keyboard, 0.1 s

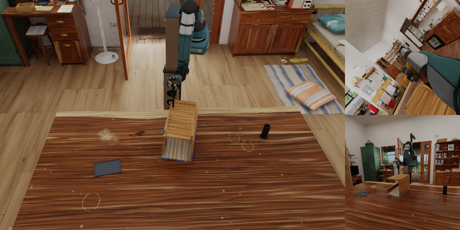R 42 896 1149, 37 -7 -93, -93 -5 -37, 0, tips 69 93 79, 21 37 75, 5 33 68. Base. Camera 1282, 1 69 73, 100 -1 0

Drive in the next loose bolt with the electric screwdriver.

-
